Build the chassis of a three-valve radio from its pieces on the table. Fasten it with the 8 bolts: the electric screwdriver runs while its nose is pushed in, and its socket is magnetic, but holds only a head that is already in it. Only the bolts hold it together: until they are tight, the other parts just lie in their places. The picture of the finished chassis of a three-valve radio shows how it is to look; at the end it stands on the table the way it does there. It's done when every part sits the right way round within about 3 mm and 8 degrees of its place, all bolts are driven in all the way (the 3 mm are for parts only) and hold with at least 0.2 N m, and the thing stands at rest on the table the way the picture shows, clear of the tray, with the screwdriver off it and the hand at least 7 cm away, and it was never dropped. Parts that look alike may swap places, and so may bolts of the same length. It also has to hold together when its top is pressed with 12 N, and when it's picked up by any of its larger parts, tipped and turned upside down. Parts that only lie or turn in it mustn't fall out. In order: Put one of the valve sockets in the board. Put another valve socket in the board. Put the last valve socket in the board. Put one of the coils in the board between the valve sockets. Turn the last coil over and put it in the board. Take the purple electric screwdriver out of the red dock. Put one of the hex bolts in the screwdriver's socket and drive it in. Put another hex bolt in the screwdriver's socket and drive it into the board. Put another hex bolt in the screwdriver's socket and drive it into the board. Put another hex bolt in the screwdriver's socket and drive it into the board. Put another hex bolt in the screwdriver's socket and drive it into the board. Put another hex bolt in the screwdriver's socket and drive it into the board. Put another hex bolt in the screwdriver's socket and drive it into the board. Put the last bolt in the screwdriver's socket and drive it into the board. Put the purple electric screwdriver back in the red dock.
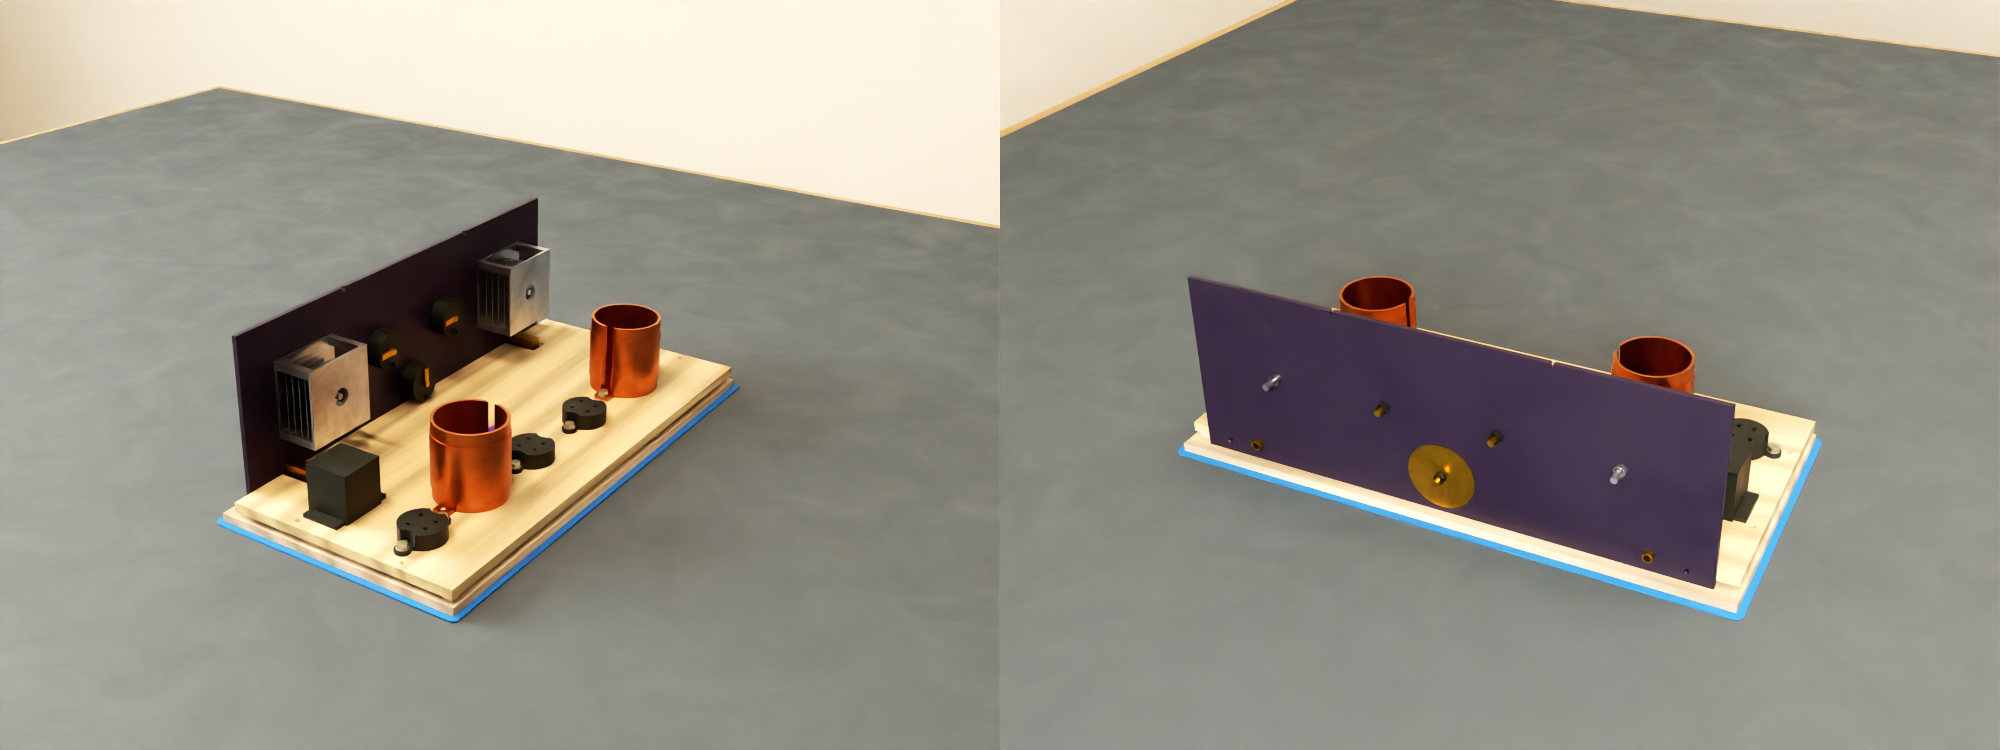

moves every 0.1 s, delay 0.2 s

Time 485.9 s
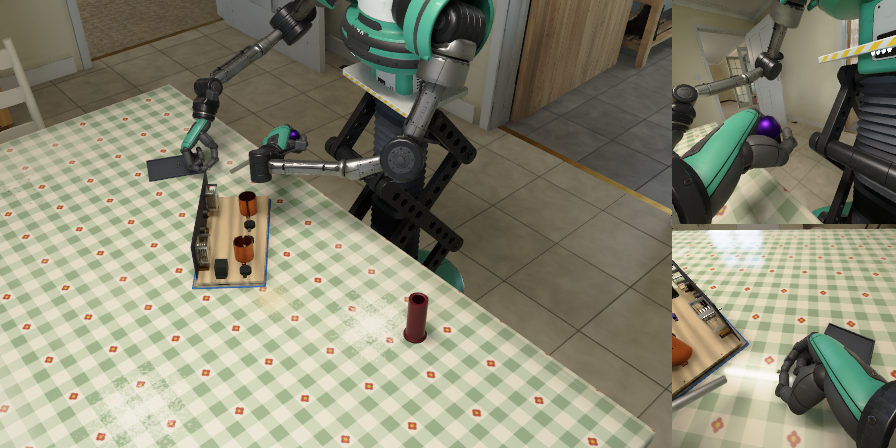C539 R418755623548580463423518439000t517539606i519551608m507544568r490541561l478540555e465695718 L477739625548570553520550416000t535436603i520463569m506464569r491469564l478470562e536705567

R508497487492467499500 L499499499i501492486m500493489
R508497487492468500500
R507498487493471500500
R507498489494474500500
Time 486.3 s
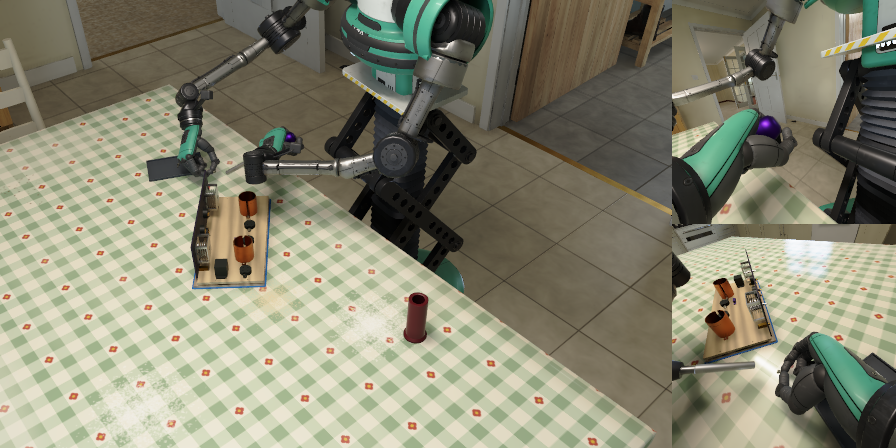C539 R421754618563576481460511409000t517539606i519551608m507544568r490541561l478540555e458697704 L476740625548570553519550416000t535436603i520463569m506464569r491469564l478470562e535705567

R507498491495477500500
R506499493496481500500
R504502494497486500500
R503504496498491500500
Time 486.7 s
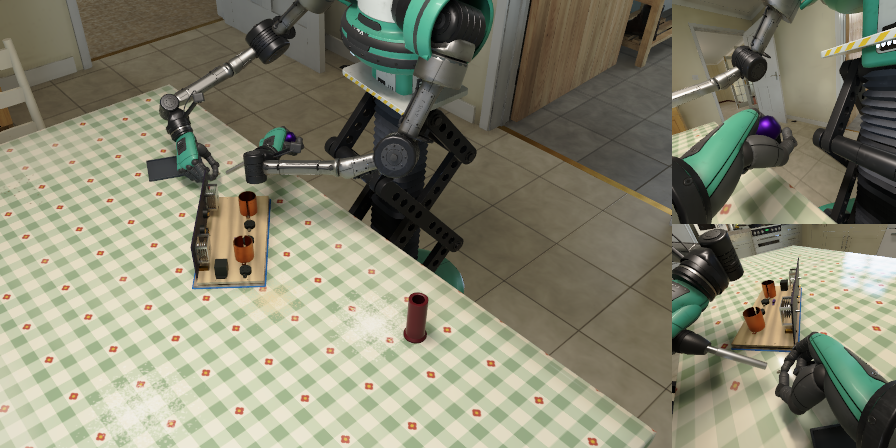C539 R425754615567574500498502400000t517539606i519551608m507544568r490541561l478540555e452695689 L476740625547571553519550416000t535436603i520463569m506464569r491469564l478470562e535705567

R502503498499495500500 L500499500500500501500
Li502492487
hold
hold
